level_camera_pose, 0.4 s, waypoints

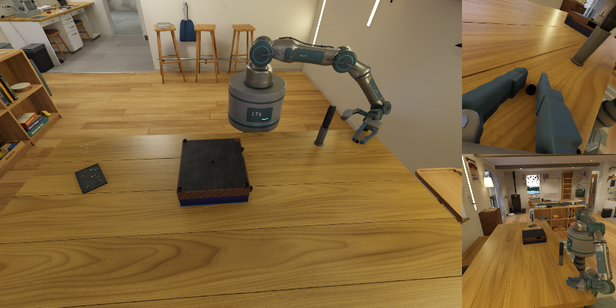R 691 685 905, -66 41 -62, -70 -4 72, 22. Base. Camera 1467, 1 67 75, 100 -2 0
R673671476434541438430496572022 B500500500

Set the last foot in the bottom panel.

R672670477434544439431495572032 B500501500
